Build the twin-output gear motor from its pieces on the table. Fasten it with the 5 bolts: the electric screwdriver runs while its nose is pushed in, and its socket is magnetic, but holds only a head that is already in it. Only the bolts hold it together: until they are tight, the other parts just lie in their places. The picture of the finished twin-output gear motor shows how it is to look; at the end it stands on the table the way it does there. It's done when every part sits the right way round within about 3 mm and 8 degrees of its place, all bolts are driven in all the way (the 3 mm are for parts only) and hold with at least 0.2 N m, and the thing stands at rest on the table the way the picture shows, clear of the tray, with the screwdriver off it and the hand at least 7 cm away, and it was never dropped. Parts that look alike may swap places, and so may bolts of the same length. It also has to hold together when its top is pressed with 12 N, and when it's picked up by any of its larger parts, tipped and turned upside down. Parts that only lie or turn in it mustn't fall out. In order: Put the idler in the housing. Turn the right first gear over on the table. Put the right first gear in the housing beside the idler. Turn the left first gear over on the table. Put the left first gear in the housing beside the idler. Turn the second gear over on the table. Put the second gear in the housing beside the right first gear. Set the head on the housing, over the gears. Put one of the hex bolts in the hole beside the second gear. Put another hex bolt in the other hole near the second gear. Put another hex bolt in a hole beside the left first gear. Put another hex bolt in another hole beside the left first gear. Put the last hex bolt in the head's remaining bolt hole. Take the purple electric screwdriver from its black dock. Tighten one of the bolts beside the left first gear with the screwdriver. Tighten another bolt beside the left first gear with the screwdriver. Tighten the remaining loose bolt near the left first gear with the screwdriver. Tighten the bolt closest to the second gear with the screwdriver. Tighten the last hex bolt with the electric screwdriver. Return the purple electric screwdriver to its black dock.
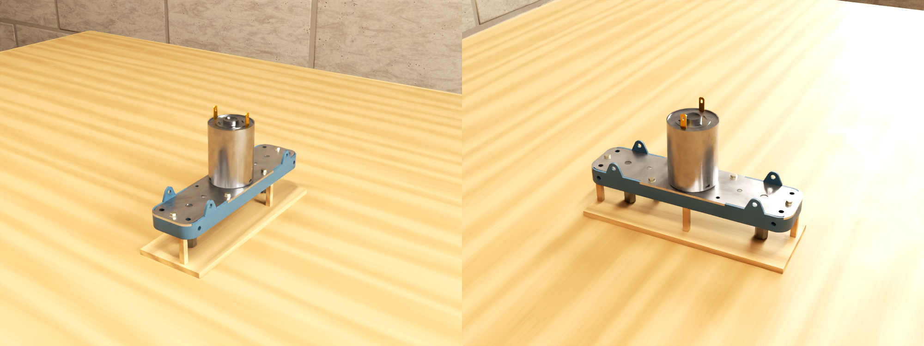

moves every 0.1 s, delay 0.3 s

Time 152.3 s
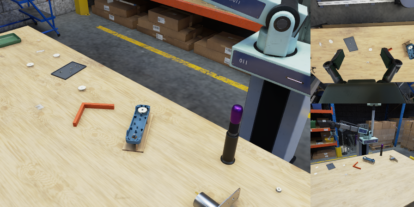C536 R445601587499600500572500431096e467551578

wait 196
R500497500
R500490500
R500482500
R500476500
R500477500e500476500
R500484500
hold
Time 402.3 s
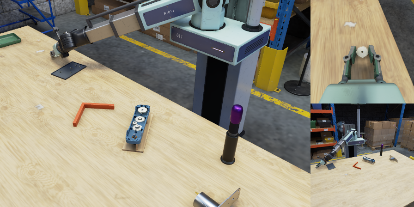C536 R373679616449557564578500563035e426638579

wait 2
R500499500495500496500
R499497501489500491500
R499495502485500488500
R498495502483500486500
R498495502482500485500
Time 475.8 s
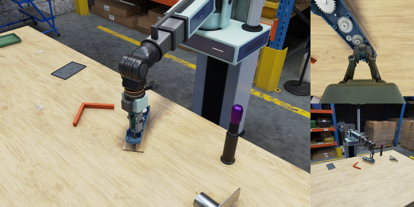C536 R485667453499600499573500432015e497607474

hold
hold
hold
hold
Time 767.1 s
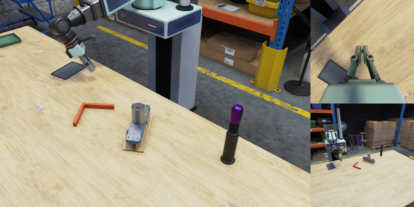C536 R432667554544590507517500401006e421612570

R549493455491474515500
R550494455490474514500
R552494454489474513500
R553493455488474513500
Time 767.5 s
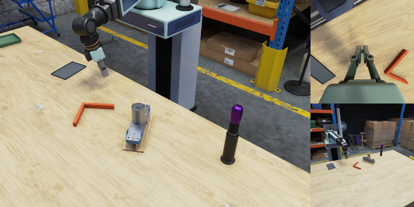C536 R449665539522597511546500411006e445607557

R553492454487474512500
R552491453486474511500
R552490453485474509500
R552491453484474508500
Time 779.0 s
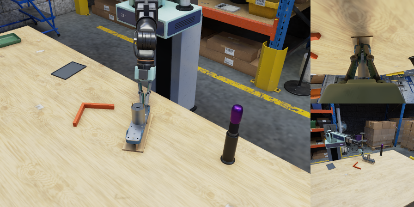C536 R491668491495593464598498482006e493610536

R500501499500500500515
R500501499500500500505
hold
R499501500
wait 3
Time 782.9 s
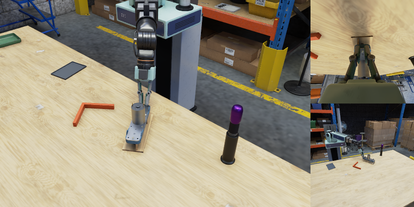C536 R491668491495593464598498482011e493610536

hold
hold
hold
hold
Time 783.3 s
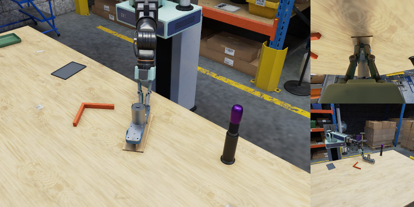C536 R491668491495593464598498482011e493610536

hold
hold
hold
hold
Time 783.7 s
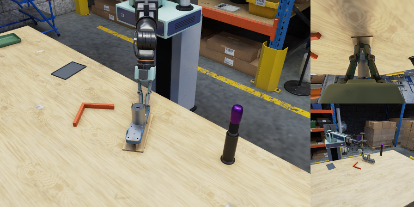C536 R491668491495593464598498482011e493610536

hold
hold
hold
hold
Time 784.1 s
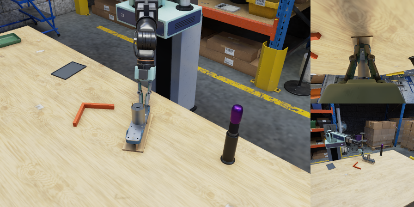C536 R491668491495593464598498482011e493610536

hold
hold
hold
hold
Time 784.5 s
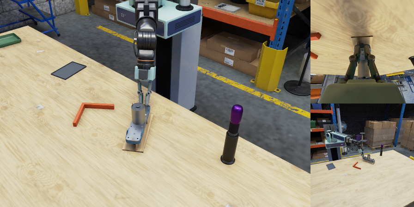C536 R491668491495593464598498482011e493610536

hold
hold
hold
R500497500
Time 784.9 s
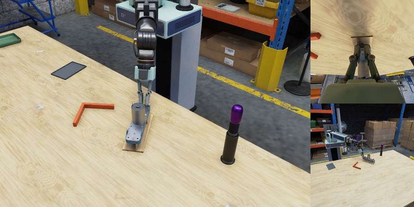C536 R491668491495593464598498482011e493610536

R500493501500500500504
R501485501500501500500
R504477500501503500505
R510470494502506500500
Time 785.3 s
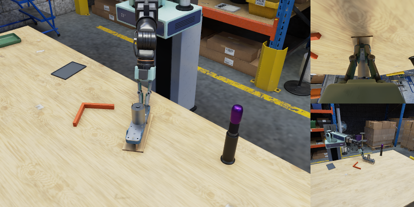C536 R491668491495593464598498482011e493610536

R517464487503510500508
R525460479504515499500
R531458472504519499507
R535458468505521498500
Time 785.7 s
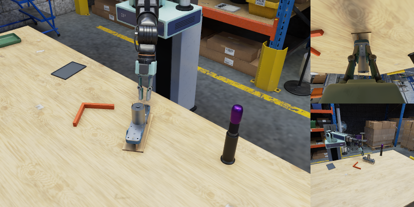C536 R492661491494593465598498479016e494604536

R537459466505523498506
R539462464505524497500
R541465463505524497507
R543468462505525496500
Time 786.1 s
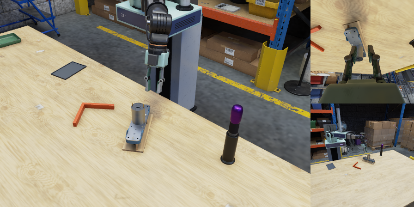C536 R502647483489595471592499461031e505592524

R544470461505526496507
R546472460505526495500
R547474459505527495504
R548476459504527494500
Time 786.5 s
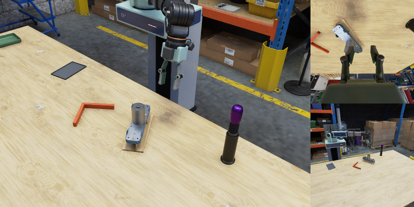C536 R515634470486597481577499436046e518581506

R548477458504527494500
R548481458503527494500
R548485456503527493500
R548490456502528493500
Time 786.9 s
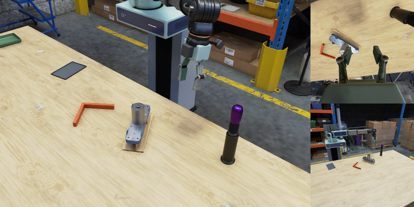C536 R531625456487599491553499415060e531572486

R548495456502528493505
R543500459501525494500
R537504465501521494500
R526506476500515496496
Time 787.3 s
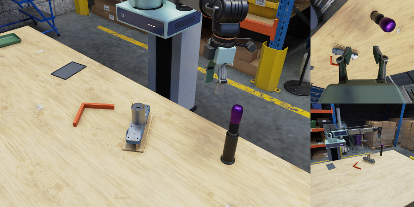C536 R549619440494600498519499402060e546566462

R516506486500509497500
R508504494
R503502498499502499500
hold
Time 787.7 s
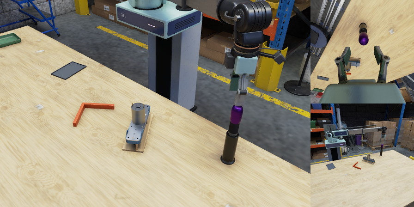C536 R560620429499600500497500400065e552566453

hold
hold
hold
hold
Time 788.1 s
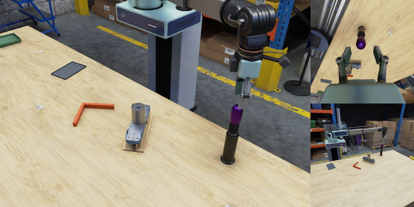C536 R562621428500600500493500400062e554567451

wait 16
R500501500501500500490
R499507501
R499513503500500500484
R499520503500500500500
R499524503
R500526502
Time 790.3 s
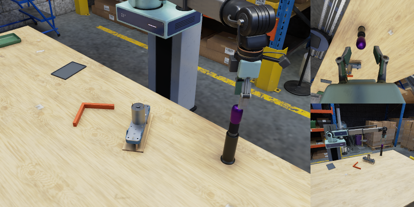C536 R562621428500600500493500400062e553568451

R500526501
R500525501
R500523500
R500520500
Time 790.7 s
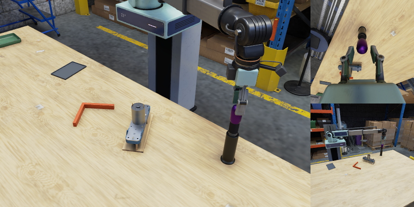C536 R562629429500600500493500400046e553574452

R500516500
R500509500
R500504500
hold
